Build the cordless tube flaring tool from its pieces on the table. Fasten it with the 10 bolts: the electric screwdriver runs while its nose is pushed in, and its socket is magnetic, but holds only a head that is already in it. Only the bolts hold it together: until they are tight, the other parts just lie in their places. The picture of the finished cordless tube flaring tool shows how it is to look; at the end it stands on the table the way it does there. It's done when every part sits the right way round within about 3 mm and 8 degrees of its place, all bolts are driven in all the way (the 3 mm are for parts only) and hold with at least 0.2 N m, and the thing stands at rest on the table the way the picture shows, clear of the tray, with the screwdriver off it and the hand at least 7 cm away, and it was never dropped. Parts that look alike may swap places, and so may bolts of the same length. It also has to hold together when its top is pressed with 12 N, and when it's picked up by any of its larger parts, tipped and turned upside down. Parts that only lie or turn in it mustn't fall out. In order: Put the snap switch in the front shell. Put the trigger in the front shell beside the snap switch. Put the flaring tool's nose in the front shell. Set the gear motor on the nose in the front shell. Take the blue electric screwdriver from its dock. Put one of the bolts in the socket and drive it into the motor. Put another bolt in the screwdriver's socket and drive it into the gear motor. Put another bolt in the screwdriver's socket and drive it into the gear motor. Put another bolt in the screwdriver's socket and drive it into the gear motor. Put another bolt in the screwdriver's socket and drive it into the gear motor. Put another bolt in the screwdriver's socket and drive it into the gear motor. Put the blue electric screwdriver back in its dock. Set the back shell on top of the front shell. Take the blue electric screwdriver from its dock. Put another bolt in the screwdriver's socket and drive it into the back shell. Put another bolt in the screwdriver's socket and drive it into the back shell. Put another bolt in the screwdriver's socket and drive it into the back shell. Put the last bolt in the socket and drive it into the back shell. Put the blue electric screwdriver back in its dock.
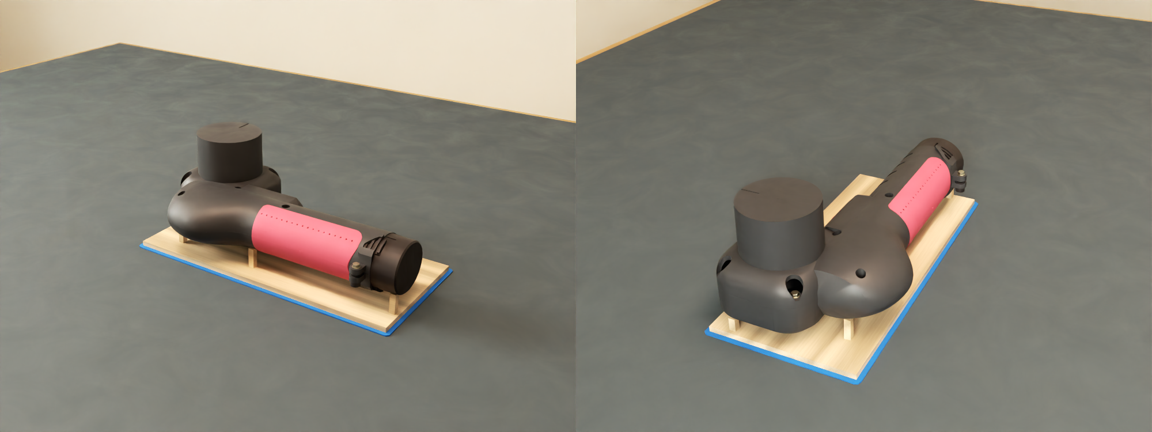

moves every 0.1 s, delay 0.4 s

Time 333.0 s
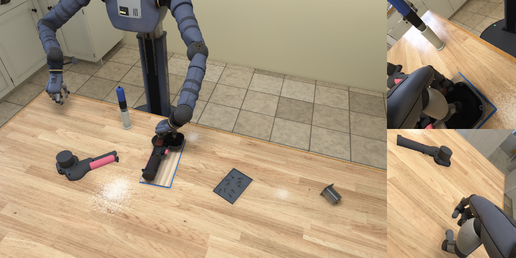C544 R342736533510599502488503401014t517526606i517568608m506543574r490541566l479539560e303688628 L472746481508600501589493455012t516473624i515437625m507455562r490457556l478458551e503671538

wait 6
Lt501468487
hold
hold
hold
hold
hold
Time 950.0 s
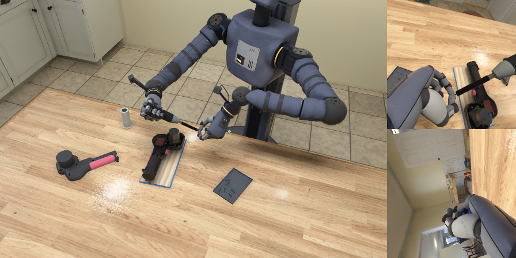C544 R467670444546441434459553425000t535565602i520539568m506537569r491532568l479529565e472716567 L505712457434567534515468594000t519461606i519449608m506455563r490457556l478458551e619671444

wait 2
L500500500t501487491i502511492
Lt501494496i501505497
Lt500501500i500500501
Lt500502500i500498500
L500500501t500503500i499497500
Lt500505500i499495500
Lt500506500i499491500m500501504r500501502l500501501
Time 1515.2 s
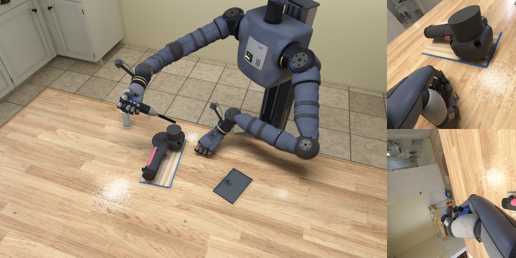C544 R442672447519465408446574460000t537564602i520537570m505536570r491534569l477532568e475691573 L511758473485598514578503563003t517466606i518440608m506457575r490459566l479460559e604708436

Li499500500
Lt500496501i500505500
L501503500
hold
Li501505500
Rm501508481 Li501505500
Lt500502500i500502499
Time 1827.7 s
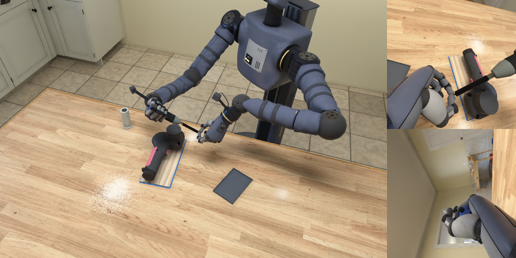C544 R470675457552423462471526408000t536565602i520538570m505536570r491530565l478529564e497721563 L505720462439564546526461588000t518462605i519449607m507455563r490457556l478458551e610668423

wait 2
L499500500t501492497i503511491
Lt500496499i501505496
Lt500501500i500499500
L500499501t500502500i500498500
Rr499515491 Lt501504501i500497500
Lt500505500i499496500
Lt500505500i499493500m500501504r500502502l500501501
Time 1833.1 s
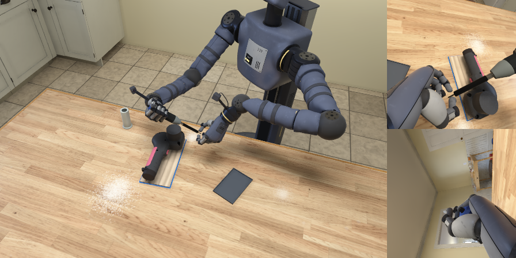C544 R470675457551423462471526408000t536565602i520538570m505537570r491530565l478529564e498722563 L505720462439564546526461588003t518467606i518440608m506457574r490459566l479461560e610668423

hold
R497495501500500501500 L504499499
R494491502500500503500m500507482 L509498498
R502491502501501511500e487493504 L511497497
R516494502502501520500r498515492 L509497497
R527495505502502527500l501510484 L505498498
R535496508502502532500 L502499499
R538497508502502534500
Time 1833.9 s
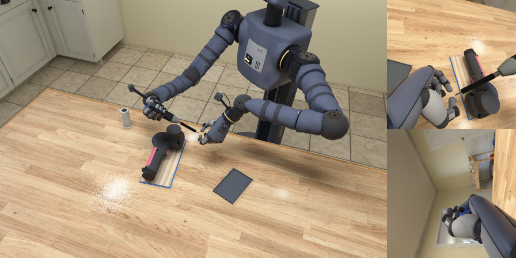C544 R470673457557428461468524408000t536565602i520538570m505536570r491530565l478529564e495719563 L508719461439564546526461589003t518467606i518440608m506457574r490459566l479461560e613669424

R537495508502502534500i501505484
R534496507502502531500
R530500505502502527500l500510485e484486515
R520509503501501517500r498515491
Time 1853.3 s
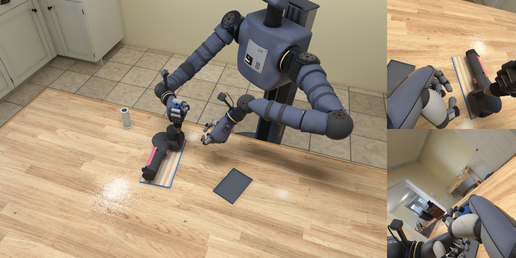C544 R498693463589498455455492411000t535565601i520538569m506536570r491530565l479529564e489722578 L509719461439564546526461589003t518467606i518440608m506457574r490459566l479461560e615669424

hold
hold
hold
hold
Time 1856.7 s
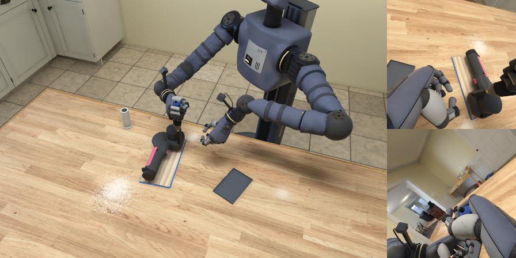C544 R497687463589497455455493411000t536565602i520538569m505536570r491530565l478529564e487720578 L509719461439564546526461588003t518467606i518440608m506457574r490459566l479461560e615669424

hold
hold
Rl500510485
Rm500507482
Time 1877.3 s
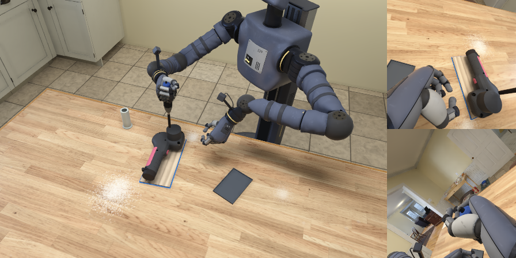C544 R485671469585498447447493415000t536565602i520538569m506536570r491530565l479529564e479711583 L509719461439564546526461588003t518467606i518440608m506457574r490459566l479461560e615669424

R455500524501510500500e495493519
R455499525501510500500m500507482
R456498525501510501500
R458499523501510501500
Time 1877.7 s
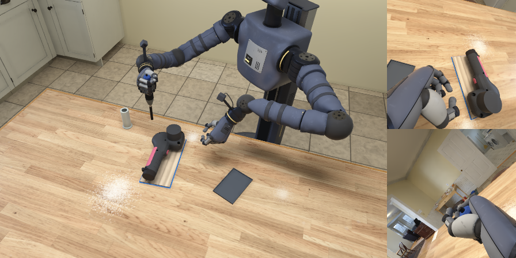C544 R462671480574499433433493426000t536565602i520538569m505536570r491530565l479529564e476710594 L509719461439564546526461588003t518467606i518440608m506457574r490459566l479461560e615669424

R462500521501509501500
R468500518501507501500
R476502514501506500500
R487505508
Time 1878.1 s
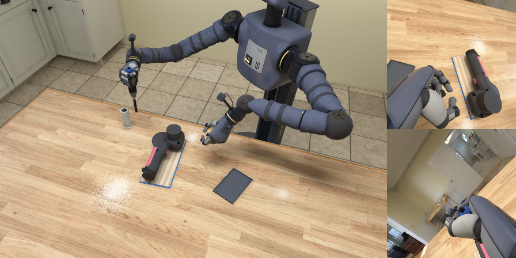C544 R444671489565499424424493436000t536565602i520538569m505536570r491530565l479529564e475708600 L509719461439564546526461588003t518467606i518440608m506457574r490459566l479461560e615669424

R496508502500502501500m501507482
R500505500
R501501500r499514491
R501498500501500500500
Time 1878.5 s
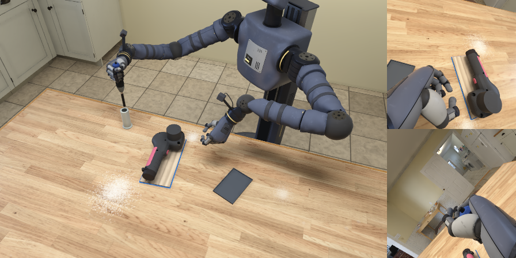C544 R429672496556500417417494445000t536565602i520538569m505536570r491530565l479529564e474706602 L509719461439564546526461588003t518467606i518440608m506457574r490459566l479461560e615669424

R501499500
hold
hold
hold
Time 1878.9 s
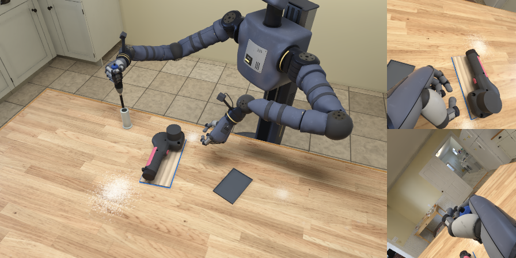C544 R428675497554499416416493446000t536565602i520538569m506536570r491530565l479529564e475708602 L509719461439564546526461588003t518467606i518440608m506457574r490459566l479461560e615669424

Rm500507482
hold
hold
hold
hold
hold
Rr498514491
Ri501505484
hold
hold
hold
hold
hold
Rm499507482
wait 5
R501502501m500507482
R501507502
R501513502e503506503
R501520501
R501525500
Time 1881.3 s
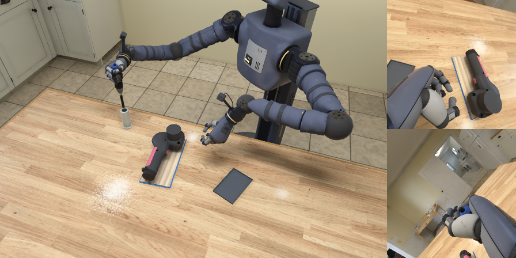C544 R428675497554499416416494446000t536565602i520538569m505536570r491530565l479529564e475708603 L509719461439564546526461588003t518467606i518440608m506457574r490459566l479461560e615669424

R501527500l500511486
R500528500
R500528500m501508482e507510497
R500525500
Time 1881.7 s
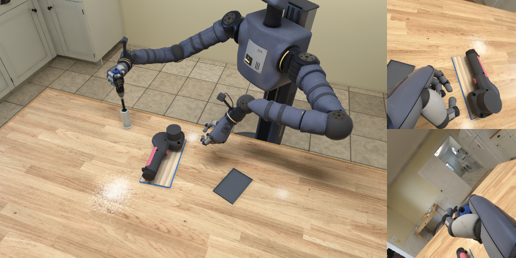C544 R428682498554500416416494446000t536565602i520538569m505536570r491530565l479529564e477711603 L509719461439564546526461589003t518467606i518440608m506457574r490459566l479461560e615669424

R501520500
R501515500
R501511500t498505498
R501508500
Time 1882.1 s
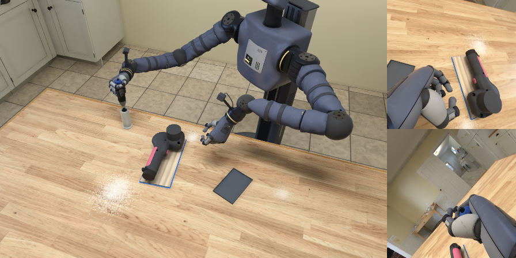C544 R428696497554499416416494446000t536565602i520538569m506537570r491530565l479530564e481717601 L509719461439564546526461589003t518467606i518440608m506457574r490459566l479461560e615669424

R501507501i501505485l499510486
R501505501m500507482
Rt498505496
hold
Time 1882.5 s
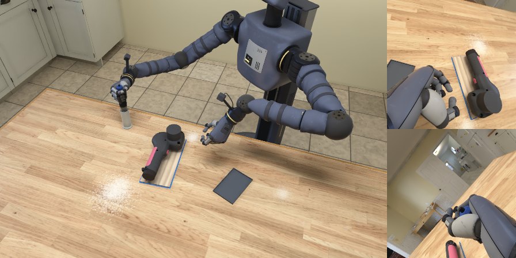C544 R428702497554499416416494446000t536565603i520538569m506537570r491530565l479530564e483720600 L509719461439564546526461588003t518467606i518440608m506457574r490459566l479461560e615669424

hold
hold
Rl500510486
R500501501500500499500t499500500i500502496m500503495r499507494l500506492
Rt501501500i500499502m500503497
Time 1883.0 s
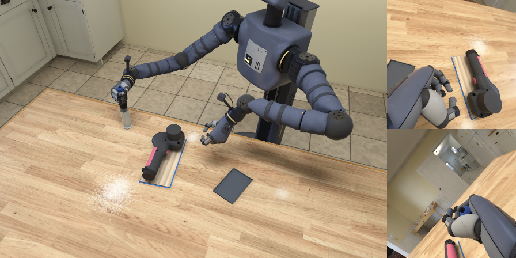C544 R428703497554500416416493446000t535565602i520538569m506536570r491530565l478529564e483720600 L509719461439564546526461588003t518467606i518440608m506457574r490459566l479461560e615669424

Rt511506500i502515534m500504520r500503502l501503497
Rt524515494i508559549m499536552r498518538l499507513
Rt529521486i513600524m500592546r492564555l488536537
Rt522518484i512594490m500611510r488605530l476581524
Rt509516485r488600491l476581505
Rt500509493i502516484m501532479r493558472l484555482
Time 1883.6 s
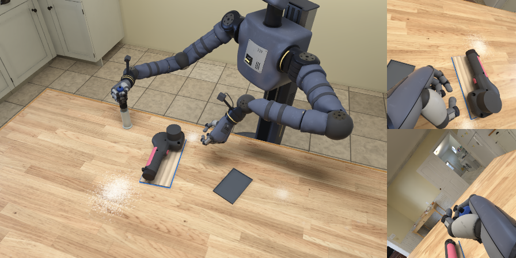C544 R428703498555500416417493445000t542566604i520541590m506538581r491531569l477531568e483720600 L509719461439564546526461589003t518467606i518440608m506457574r490459566l479461560e615669424

Rt497508496i501504494m501512488
Rm500507492r499505493l498508492
Rt495505498r500502497l498505494
Rt496503499
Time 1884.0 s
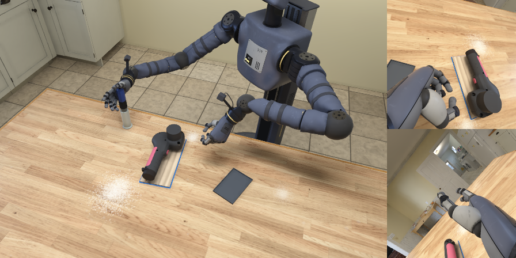C544 R428703498555500416416493445049t572583589i534644597m505649607r478637605l454611595e483720600 L509719461439564546526461589003t518467606i518440608m506457574r490459566l479461560e615669424

R499502499t496503499
R495501502t497502500
R490501505
R484500508
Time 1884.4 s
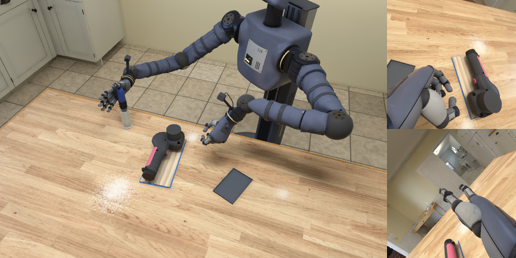C544 R428703498555500416416493446049t570588586i534646593m505657598r477648594l451623582e483720600 L509719461439564546526461589003t518467606i518440608m506457574r490459566l479461560e615669424

R481498510t501499500
R480498511t502498501
R479499511
R480500511
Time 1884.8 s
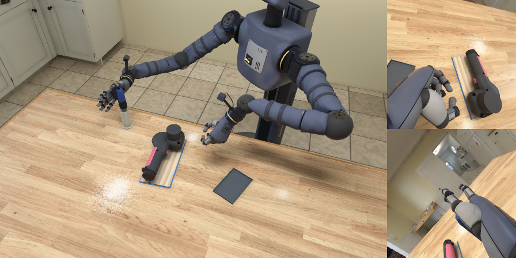C544 R426704499554500416416494446047t567590586i534646593m505657598r477648593l450624582e483719600 L509719461439564546526461589003t518467606i518440608m506457574r490459566l479461560e615669424

R482499511
R487499509
R492499506
R496499502
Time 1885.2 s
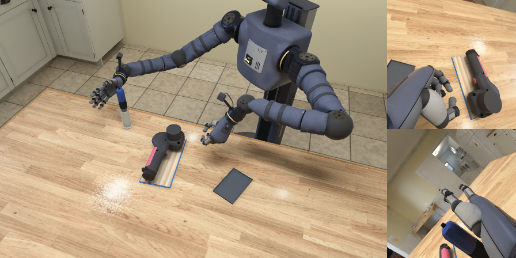C544 R416703504554499416416494446048t568588586i534646593m505657598r477648593l450624582e478713596 L509719461439564546526461589003t518467606i518440608m506457574r490459566l479461560e615669424

hold
R500500500
hold
hold
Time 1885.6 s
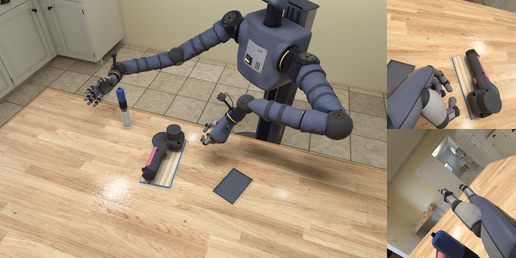C544 R411703508554499416416494446048t568588587i534646593m505657598r477648593l450624582e477710594 L509719461439564546526461589003t518467606i518440608m506457574r490459566l479461560e615669424

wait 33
L501500500t500503500i500497500
L506497498t499511501i499488500
L513494495t498518504i497481503
L524489492t497518508i498482507
L532485491t497513506
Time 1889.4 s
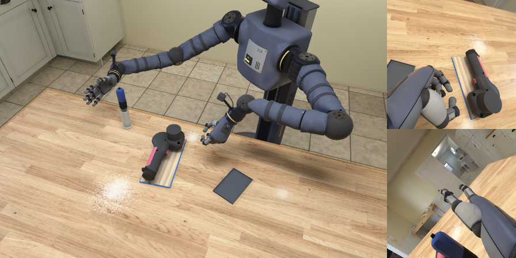C544 R411703508554499416416494446048t568588587i534646593m505657598r477648593l450624582e476710594 L509719461439564546526461589003t518467606i518440608m506457574r490459566l479461560e615669424

L537482490t498507504i499494505
L538482489t500504502
L535484490
L530486492
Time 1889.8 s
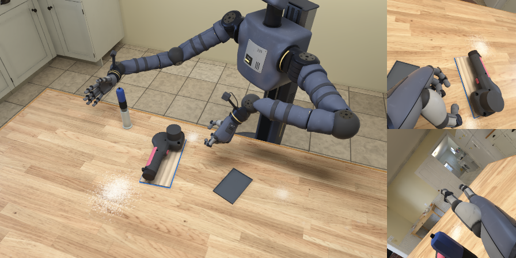C544 R410703508554499416416494446048t568588587i534646593m505657598r477648593l450624582e476710594 L515716459439564546526461589028t516483610i516422612m506456575r490459566l479461560e623668425

L521489494
L513493496
L506497498
L502499499
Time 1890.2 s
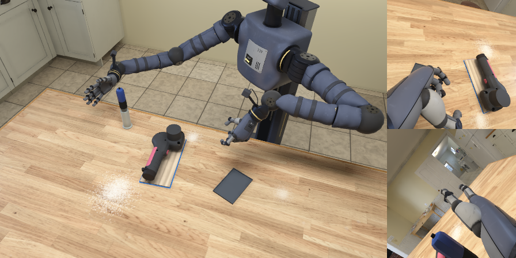C544 R411703508554499416416494446048t568588587i534646593m505657598r477648593l450624582e476710594 L533708454438564546526462589039t515490615i515416617m506456575r490459566l479461560e648669433

hold
hold
hold
hold
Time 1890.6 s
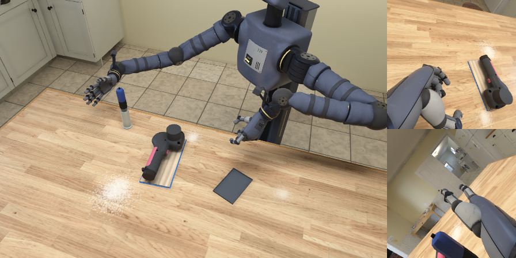C544 R411703508554499416416494446048t568588587i534646593m505657598r477648593l450624582e476710594 L538705452439564546526461589039t515490615i515416617m506456575r490459566l479461560e653669436

hold
hold
hold
hold
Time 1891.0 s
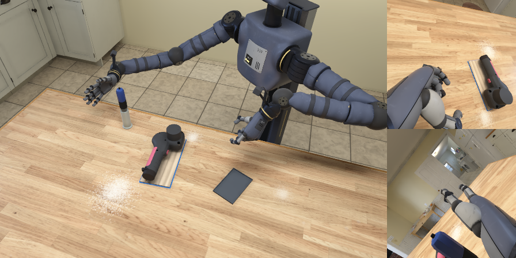C544 R411703508554499416416494446048t568588587i534646593m505657598r477648593l450624582e476710594 L538705452439564546526461589039t515490615i515416617m506456575r490459566l479461560e653669436

hold
hold
hold
hold
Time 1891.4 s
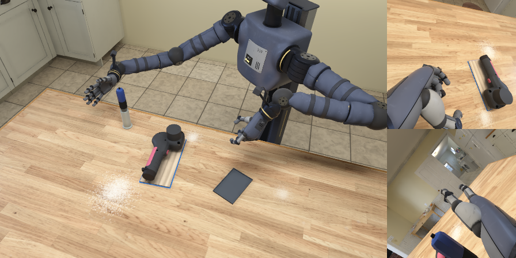C544 R411703508554499416416494446048t568588587i534646593m505657598r477648593l450624582e476710594 L538705452439564546526461589039t515490615i515416617m506456575r490459566l479461560e653669436

done
